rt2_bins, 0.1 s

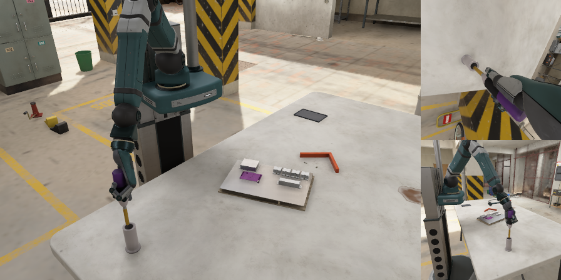R 460 -444 221, 5 -85 -52, 67 41 -62, 0, tips 71 93 78, 22 50 86, 5 42 73. Base. Camera 1281 -623 815, -74 48 -48, 56 83 -4

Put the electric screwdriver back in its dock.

0 128 129 126 128 128 128 255 128 128 128 128 128 128 128 128 128 128 128 128
